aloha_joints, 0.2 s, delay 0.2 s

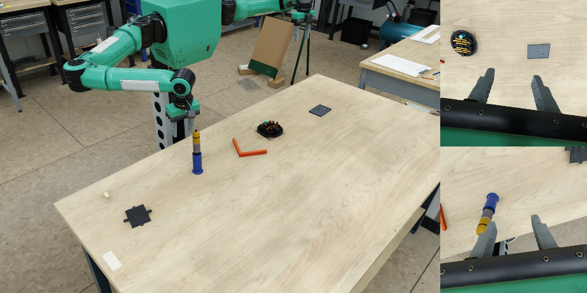R joints 79 66 -78 103 -87 98 48, 532 -400 275, -14 3 -99, -19 -98 0, 54. L joints 78 81 -55 122 -82 105 -151, 441 420 413, 9 -2 -100, 21 98 0, 58. Torso joints 697. Base. Camera 1381 -1015 960, -59 56 -59, 68 73 0
[1.353, 1.419, -0.963, 2.126, -1.432, 1.840, -2.634, 0.53, 1.382, 1.152, -1.366, 1.796, -1.526, 1.719, 0.839, 0.49, 0.697, 0.000, 0.000, 0.000]

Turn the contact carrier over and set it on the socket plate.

[1.352, 1.421, -0.964, 2.125, -1.431, 1.839, -2.637, 0.53, 1.383, 1.150, -1.366, 1.796, -1.526, 1.720, 0.840, 0.49, 0.697, 0.000, -0.088, 0.001]
